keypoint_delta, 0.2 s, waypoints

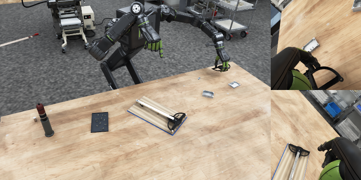R 97 533 1001, 2 100 4, 66 2 -75, 72, tips 15 -12 123, 15 106 124, 6 44 75, -10 40 66, -21 39 59. L 626 848 1341, 0 100 0, -44 0 90, 48, tips 16 -15 124, 24 -77 125, 6 -78 125, -10 -42 57, -22 -41 52. Base. Camera 907, 0 62 79, 100 -1 0

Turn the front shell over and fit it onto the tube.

R505510501516494519507501523t500500500i500500500m500500500r500500500l500500500 L500500500507500487493500513t501493500i500504499m500503499r500500500l500501501 B500500500
